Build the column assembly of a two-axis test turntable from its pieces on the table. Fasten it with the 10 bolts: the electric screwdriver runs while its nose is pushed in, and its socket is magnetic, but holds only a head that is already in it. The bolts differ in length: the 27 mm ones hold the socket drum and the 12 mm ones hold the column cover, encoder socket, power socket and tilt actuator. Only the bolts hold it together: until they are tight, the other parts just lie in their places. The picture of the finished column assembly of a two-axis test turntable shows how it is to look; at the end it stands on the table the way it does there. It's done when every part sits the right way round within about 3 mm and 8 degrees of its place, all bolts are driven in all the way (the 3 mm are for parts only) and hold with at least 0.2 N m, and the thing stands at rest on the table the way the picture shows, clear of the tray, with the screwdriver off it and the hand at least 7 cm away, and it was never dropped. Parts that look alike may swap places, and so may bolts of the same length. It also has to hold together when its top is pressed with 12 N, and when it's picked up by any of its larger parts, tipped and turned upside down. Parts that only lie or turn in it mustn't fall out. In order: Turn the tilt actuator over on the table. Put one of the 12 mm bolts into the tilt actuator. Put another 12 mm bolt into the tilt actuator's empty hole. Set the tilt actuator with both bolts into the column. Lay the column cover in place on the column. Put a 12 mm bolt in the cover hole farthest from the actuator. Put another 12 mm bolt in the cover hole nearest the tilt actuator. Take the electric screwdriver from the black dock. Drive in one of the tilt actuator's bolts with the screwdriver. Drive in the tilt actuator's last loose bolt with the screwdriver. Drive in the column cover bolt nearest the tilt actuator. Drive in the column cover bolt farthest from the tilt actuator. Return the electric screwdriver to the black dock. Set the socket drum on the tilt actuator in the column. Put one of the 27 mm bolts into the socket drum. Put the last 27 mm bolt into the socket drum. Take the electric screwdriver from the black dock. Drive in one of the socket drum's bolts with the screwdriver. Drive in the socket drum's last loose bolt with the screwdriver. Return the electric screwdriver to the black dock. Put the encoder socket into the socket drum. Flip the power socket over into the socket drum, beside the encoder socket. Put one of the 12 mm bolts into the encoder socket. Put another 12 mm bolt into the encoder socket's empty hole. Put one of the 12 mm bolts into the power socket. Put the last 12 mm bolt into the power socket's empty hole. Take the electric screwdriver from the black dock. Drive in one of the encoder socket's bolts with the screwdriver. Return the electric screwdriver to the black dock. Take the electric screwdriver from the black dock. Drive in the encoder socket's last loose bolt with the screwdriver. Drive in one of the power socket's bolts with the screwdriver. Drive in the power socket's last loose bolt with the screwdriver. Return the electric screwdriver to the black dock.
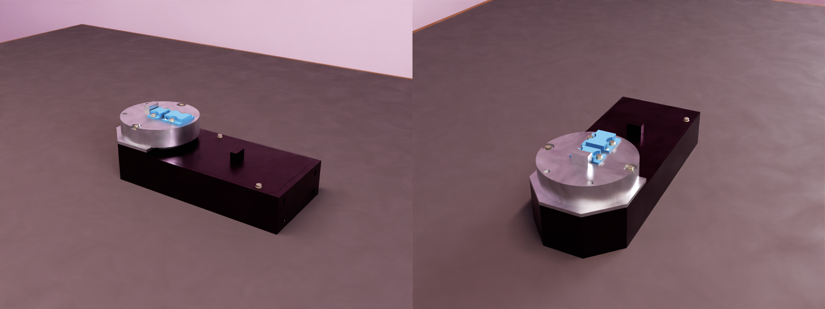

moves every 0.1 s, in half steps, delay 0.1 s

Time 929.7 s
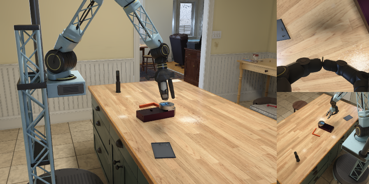C515 R542607604514596476522521595000t500487658i530613667m500509660r470613666e462451599

R512482599486520492500e519506573
R511488594486518490500
R509492586487518487500
R505502577487514482500
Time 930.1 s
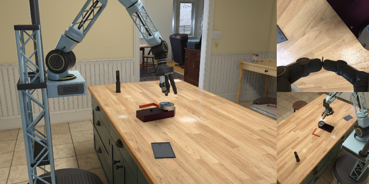C515 R544603624516592465537528589000t500487658i530613667m500509660r470613666e465452615

R503510566484510477500
R503518555482508471500
R502524548482506467500
R500528542482504464500
